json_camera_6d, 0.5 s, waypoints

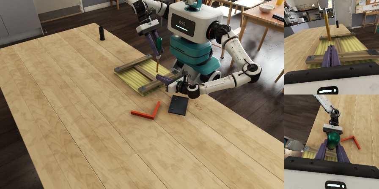R 93 -236 1164, 42 89 17, -73 45 -52, 32. L 99 -105 1270, -65 -34 68, 75 -43 50, 2. Base. Camera 839, -1 -76 -65
{"right": {"position": [0.093, -0.236, 1.164], "rotation": [0.534, -0.097, -0.840, -0.732, 0.445, -0.516], "gripper": 0.032}, "left": {"position": [0.099, -0.105, 1.270], "rotation": [-0.122, -0.834, -0.538, 0.753, -0.431, 0.497], "gripper": 0.002}, "base": [0.000, 0.000, 0.000]}

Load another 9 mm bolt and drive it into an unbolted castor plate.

{"right": {"position": [0.095, -0.232, 1.167], "rotation": [0.533, -0.098, -0.840, -0.729, 0.450, -0.515], "gripper": 0.000}, "left": {"position": [0.099, -0.105, 1.270], "rotation": [-0.122, -0.834, -0.538, 0.752, -0.431, 0.498], "gripper": 0.000}, "base": [0.000, 0.000, 0.000]}
